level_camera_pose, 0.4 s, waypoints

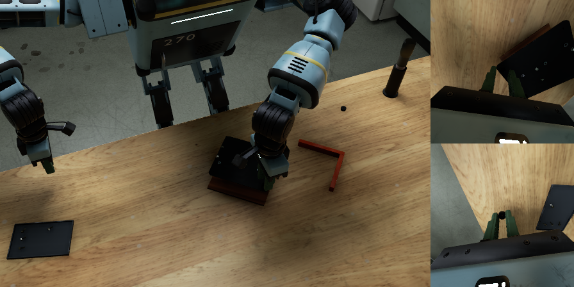R -439 942 720, 0 100 0, 35 0 -94, 16. L 116 916 653, 0 100 0, -35 0 94, 26. Camera 1022, -1 77 64, 100 1 0
R390736430500600500535500406016 L529729413500600500465500594026

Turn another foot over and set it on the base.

R415731433520598508535501406009 L529720413496600498465501594026
